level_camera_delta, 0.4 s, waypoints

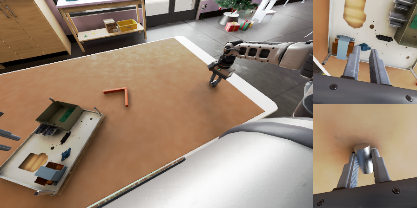R 346 457 490, 1 100 0, -55 0 83, 23. L -408 304 90, 0 100 1, 23 -1 97, 17. Base. Head -25 54. Camera 1236, 0 81 59, 100 0 0

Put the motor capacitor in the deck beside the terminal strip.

R493478495500500500487 L500500500 E501500
